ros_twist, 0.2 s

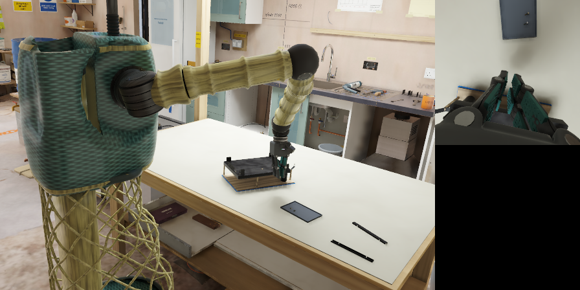R 721 -194 102, -2 -11 -99, -97 24 0, 12. Base. Camera -386 -1391 800, 51 79 -34, 85 -53 4

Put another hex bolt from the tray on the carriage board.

twist: {linear: {x: -0.014, y: -0.073, z: -0.021}, angular: {x: -0.04, y: -0.01, z: 1.09}}
gripper: {position: 0.011}
cmd_vel: {linear: {x: 0.000, y: 0.000}, angular: {z: 0.00}}
